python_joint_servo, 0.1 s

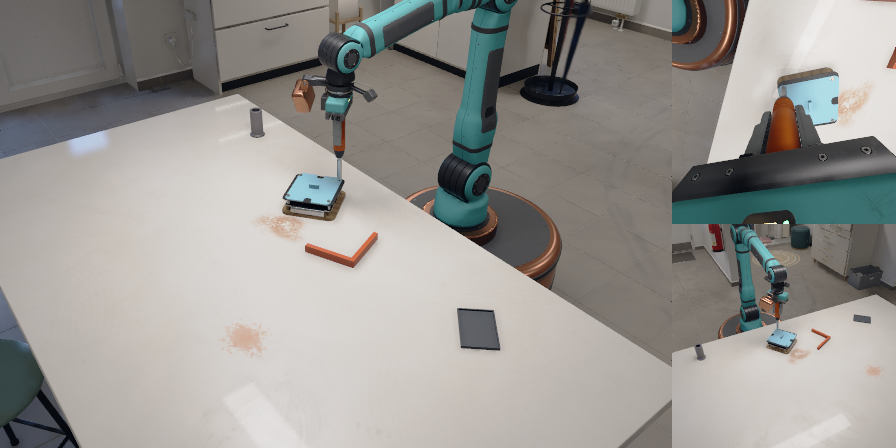R joints -22 -7 109 -1 78 51, 543 195 941, 0 -2 -100, 48 88 -1, 31. Base. Camera 948 1628 1691, -22 -79 -57, -96 27 0
arm.servo_j([-0.392, -0.122, 1.902, -0.019, 1.361, 0.892])
arm.gripper.move(0.031)
base.move(0.000, 0.000, 0.000)

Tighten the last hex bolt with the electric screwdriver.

arm.servo_j([-0.378, -0.125, 1.909, -0.003, 1.352, 0.874])
arm.gripper.move(0.000)
